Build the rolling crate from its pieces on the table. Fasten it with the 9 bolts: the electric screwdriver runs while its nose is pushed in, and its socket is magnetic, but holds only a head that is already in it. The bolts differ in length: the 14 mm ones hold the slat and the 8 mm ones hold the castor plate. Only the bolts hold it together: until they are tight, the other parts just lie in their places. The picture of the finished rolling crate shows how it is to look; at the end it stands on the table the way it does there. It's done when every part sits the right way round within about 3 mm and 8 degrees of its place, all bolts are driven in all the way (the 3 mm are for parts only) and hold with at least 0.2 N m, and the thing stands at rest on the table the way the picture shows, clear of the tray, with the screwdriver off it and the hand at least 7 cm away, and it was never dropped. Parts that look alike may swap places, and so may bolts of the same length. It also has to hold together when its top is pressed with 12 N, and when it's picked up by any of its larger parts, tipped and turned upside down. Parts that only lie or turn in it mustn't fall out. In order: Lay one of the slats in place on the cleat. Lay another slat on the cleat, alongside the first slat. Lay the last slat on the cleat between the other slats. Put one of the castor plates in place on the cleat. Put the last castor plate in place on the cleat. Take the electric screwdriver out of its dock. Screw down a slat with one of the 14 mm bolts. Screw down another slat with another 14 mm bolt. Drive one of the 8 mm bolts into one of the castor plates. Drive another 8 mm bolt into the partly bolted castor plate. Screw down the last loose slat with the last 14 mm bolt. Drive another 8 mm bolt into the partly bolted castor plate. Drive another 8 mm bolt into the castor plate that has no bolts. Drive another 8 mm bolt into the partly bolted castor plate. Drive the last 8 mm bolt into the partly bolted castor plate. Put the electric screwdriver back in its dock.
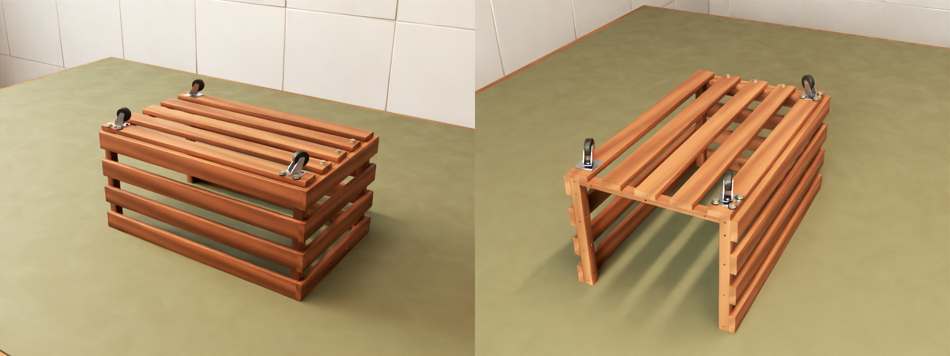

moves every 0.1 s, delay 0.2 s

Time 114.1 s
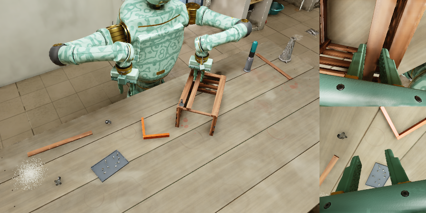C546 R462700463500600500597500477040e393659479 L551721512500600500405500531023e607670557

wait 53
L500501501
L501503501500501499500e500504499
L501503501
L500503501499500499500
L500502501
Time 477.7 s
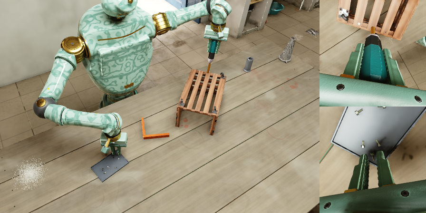C546 R449755419500600499400500502014e379695435 L567688529496600499403496523029e571659597

R500499499500483500500 L514504505497500513500
R500499499500482500500 L513504504497500512500
R500498499500482500500 L511504503497500510500
R500498499500482500500 L508502502498500507500
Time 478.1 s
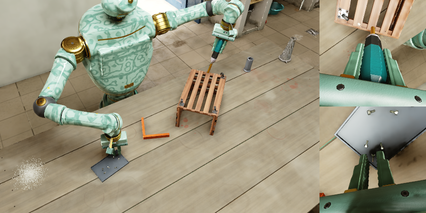C546 R449754418500600499402500478014e379694435 L573689531477597493405480523029e571663600

R500498498500482500500 L505501502499500505500
R500498498500483500500 L502499502
R500498499500483500500 L500496502499500501500
R500498499500482500500 L500493501
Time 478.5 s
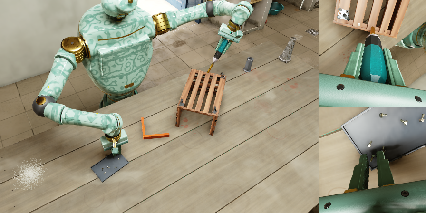C546 R449753417500600499412500453014e380692434 L577690532466594491408469524029e571664601

R500498499500482500500 L500488501
R500498499500483500500 L501485500
R500498498500482500500 L496481493499500501500e501487492
R500498498500482500500 L488476481498500502500
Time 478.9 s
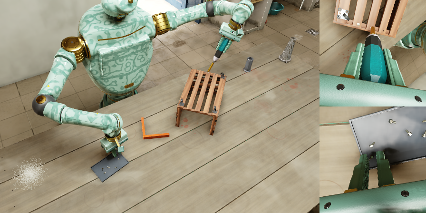C546 R450753416500600499427499432014e380690433 L577687532465593490408469524029e571663600

R499498499500482500500 L477477470497500503500
R499499499500482500500 L470481461496499504500
R500498498500483500500 L467485457496499505500
R500498498500483500500 L465486457495499505500e502488474
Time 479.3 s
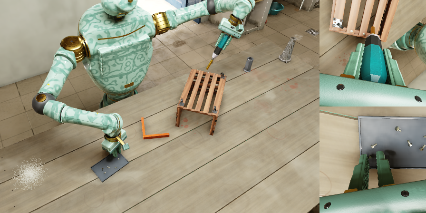C546 R450752416500600499448499415014e381688433 L573679525463592488409467525029e572657595

R500498499500482499500 L465488457495500504500
R500498499501482500500 L467490457495499504500
R500496499500483500500 L467493457495499505500
R500498500500483500500 L466497457494499505500
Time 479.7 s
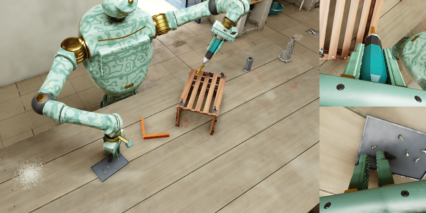C546 R450752415500600499472499404014e380687432 L559674507458589482411463526029e573652583

R500498499500482500500 L465500455494499505500
R500498498500482500503 L465502455495499505500
R500498499500482500500 L466505457495499505500e497499467
R500497499500482500495 L466508458495499504500
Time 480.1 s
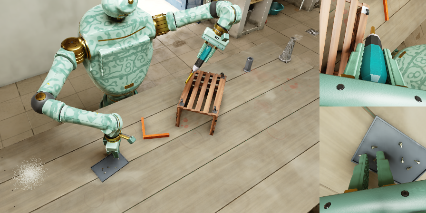C546 R450751414500600500497500400014e381685432 L544673488452585476413459528029e573650569

R500497499500483500500 L467509459494499504500
R500499498500483500500 L468512459495500505500
R500498497500482500500 L471510462495500505500
R499498499500482500500 L476508468496499503500
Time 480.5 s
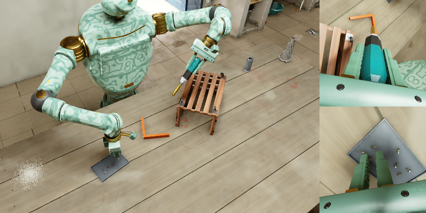C546 R450750414500600500524500403012e382683432 L530676470448580470415456530029e571651555

R499497500500482500500 L483506478497499502500
R500497499500482500500 L489504486497499502500
R501498498500482500500 L495502493
R501499498500483500500 L498500498
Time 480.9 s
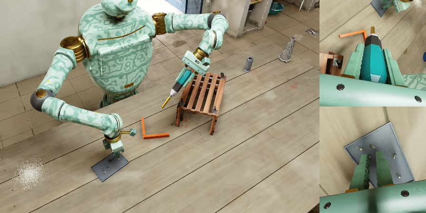C546 R450749413500600500548500412012e382681432 L520680456444576467417453532029e568654543

R500498499500483500500
R499497499500482500500
R500497499500482500500
R500498499500483500500
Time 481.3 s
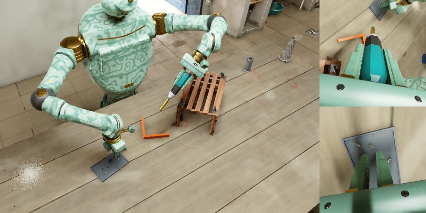C546 R451749412500600500569500428012e383680432 L518681454443575465418453532029e568655542

R500498499500483500500
R500498499500483499500
R500505499500486500500
R499516499500490500500
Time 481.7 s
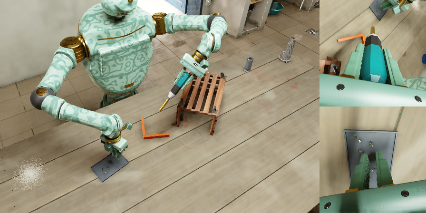C546 R451748411499600500586500448012e383678431 L518681454443575465418453532029e568655542

R499520500500495500500
R500516501
R500508501
L500498501
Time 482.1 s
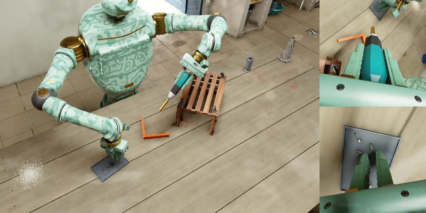C546 R451754411500600500593500462012e384680431 L518681454444575465418453532029e568655542

R499500500
hold
hold
hold
hold
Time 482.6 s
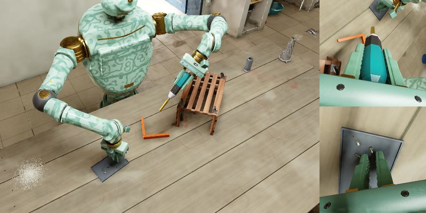C546 R451756411500600500593500462012e384681432 L518681454444575465418453532029e568655542

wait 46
R500500501500499500497
R501502501500498500500
R501505501500497500500
R500506501
R500505501500499500500
hold
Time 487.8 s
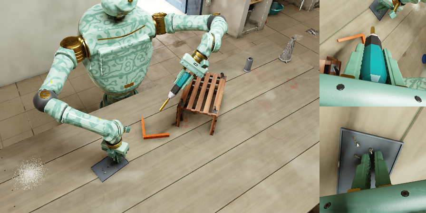C546 R451757411500600500593500465008e385682432 L519681454444575465418453532029e568655542

hold
hold
hold
hold
hold
R499500501
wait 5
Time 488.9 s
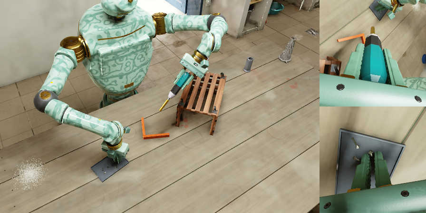C546 R451758411500600500594500465009e385683432 L519681454444575465418453532029e568655542

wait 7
R500500501500500500492
hold
hold
hold
hold
hold
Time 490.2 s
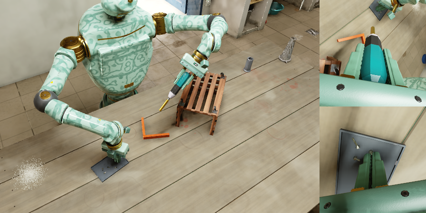C546 R451758411500600500594500465002e385683432 L518681454444575465418453532029e568655542

hold
R500496500
R501490501
R507478505501503497500
R516468511504508494500
R526463518508513490500
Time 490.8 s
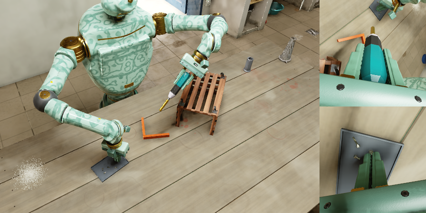C546 R452756411500600500594500465002e385682432 L519681454443575465418453532029e568655542

R534464525511517487500
R538466528514519486500
R540466529515519486500
R540466528516519486500
